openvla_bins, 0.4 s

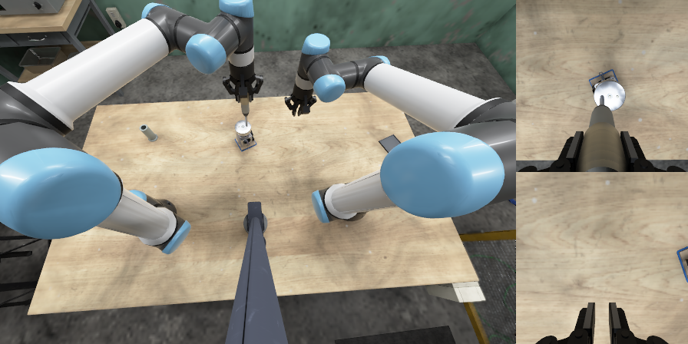R 169 -263 810, -1 39 92, -100 6 -3, 14. L -50 -276 684, -1 37 93, -100 6 -3, 37. Camera 839, 0 -38 -92

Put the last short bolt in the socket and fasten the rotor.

128 128 128 128 128 128 42 128 129 131 128 128 128 83
